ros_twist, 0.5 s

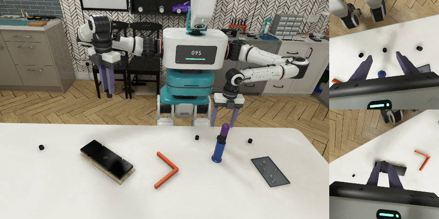R 371 -400 300, 0 -1 -100, 58 81 -1, 25. L 358 133 102, 0 0 -100, 7 100 0, 81. Base. Camera 1098 -203 718, -81 5 -58, 3 100 4

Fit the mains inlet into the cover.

right_twist: {linear: {x: 0.127, y: -0.019, z: -0.166}, angular: {x: -0.14, y: -0.03, z: -0.03}}
right_gripper: {position: 0.000}
left_twist: {linear: {x: 0.001, y: 0.000, z: -0.072}, angular: {x: 0.00, y: 0.01, z: 0.00}}
left_gripper: {position: 0.062}
cmd_vel: {linear: {x: 0.000, y: 0.000}, angular: {z: 0.000}}
